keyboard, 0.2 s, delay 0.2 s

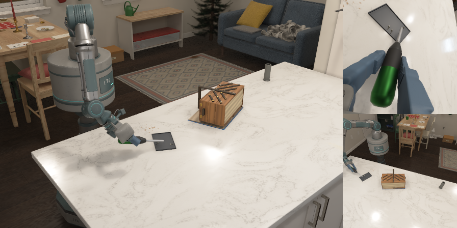R -163 838 1318, 66 74 15, 52 -30 -80, 36. Base. Camera 1674, -1 47 88, 100 1 0

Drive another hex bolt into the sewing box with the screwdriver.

> a7 f2 w11 i5 e7 j2 x36
